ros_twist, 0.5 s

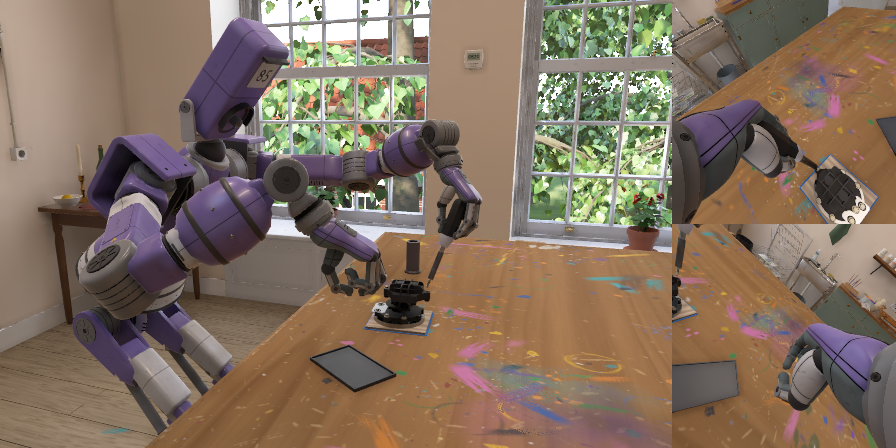R 561 -288 943, 1 1 -100, 96 26 1, 0, tips 18 36 107, 18 58 108, 6 43 74, -10 40 66. L 655 95 974, -27 -17 -95, -93 29 21, 20, tips 15 -29 124, 23 -67 125, 6 -63 125, -10 -43 56. Base. Camera 816 -1068 1256, -34 91 -22, 94 34 -1

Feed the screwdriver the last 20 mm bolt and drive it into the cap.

right_twist: {linear: {x: 0.000, y: 0.000, z: 0.000}, angular: {x: 0.00, y: 0.00, z: 0.00}}
right_gripper: {position: 0.000}
right_thumb: {thumb_x: 0.000, thumb_y: 0.000, thumb_z: 0.000}
right_index: {index_x: 0.000, index_y: 0.000, index_z: 0.000}
right_middle: {middle_x: 0.000, middle_y: 0.000, middle_z: 0.000}
right_ring: {ring_x: 0.000, ring_y: 0.000, ring_z: 0.000}
left_twist: {linear: {x: 0.001, y: 0.007, z: -0.021}, angular: {x: -0.02, y: 0.01, z: 0.02}}
left_gripper: {position: 0.006}
left_thumb: {thumb_x: -0.002, thumb_y: 0.002, thumb_z: 0.002}
left_index: {index_x: 0.000, index_y: 0.000, index_z: 0.000}
left_middle: {middle_x: 0.000, middle_y: 0.000, middle_z: 0.000}
left_ring: {ring_x: 0.000, ring_y: 0.000, ring_z: 0.000}
cmd_vel: {linear: {x: 0.000, y: 0.000}, angular: {z: 0.000}}
